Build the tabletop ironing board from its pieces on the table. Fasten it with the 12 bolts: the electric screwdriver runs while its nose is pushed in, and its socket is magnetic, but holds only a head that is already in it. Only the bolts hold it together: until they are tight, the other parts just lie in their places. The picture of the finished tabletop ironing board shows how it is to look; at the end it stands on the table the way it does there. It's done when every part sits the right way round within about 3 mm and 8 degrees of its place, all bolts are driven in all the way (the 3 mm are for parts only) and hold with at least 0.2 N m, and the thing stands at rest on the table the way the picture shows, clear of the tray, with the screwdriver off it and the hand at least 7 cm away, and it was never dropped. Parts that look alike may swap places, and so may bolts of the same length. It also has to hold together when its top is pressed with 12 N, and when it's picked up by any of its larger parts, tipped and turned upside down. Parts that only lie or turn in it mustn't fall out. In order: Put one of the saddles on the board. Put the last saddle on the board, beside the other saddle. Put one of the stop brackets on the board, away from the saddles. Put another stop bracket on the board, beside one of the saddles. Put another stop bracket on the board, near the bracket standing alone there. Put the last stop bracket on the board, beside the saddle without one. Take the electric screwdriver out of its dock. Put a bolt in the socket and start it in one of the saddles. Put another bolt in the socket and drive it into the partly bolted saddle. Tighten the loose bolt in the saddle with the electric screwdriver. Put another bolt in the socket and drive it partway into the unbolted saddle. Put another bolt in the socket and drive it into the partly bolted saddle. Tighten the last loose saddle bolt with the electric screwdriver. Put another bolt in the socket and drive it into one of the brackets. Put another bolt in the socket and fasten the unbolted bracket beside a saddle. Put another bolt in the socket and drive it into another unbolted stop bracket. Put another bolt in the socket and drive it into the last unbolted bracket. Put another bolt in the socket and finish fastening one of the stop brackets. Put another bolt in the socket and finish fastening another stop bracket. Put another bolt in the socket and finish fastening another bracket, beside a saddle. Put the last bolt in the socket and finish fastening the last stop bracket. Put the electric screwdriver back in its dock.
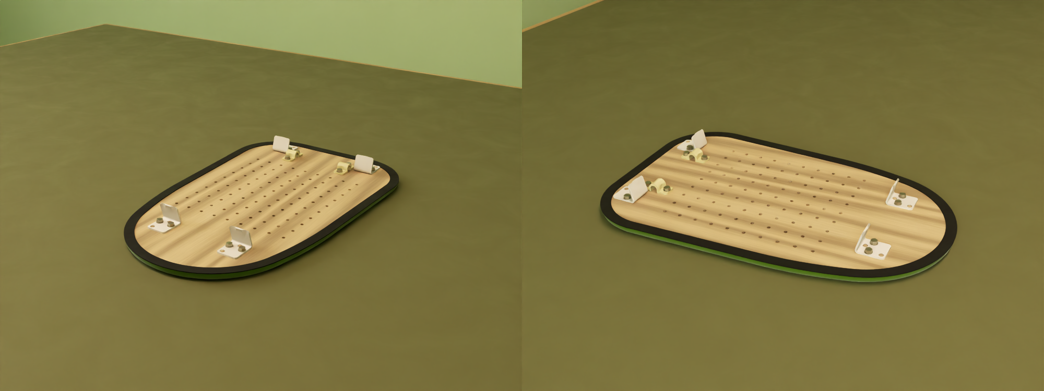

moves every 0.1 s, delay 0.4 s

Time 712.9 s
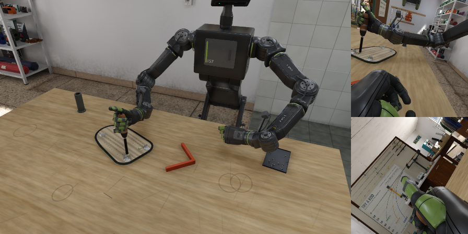C532 R449633443519484403402488483000t566595579i521538575m505532567r489533570l471547575e459644568 L559663472494557582597522492003t517466606i518440608m506456574r490460566l479461560e636616475

Re501501500
hold
hold
R501509502
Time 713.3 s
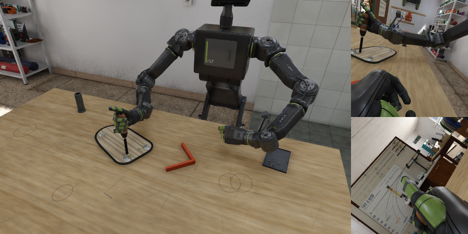C532 R449633443519484403402488483000t566595579i521538575m505532567r489533570l471547575e459644568 L559663472494557582597522492003t517466606i518440608m506456574r490460566l479461560e636616475

hold
R500508501
R500508501
hold
